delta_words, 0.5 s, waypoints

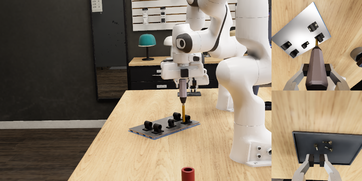R 337 572 2499, 0 100 -1, -100 0 4, 12. L 202 395 1854, 0 100 1, 99 0 13, 33. Camera 600, -1 22 98, 100 5 0

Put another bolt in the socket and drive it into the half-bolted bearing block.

R down 9 tipaway 0 L down 1 tipaway 0 close 10
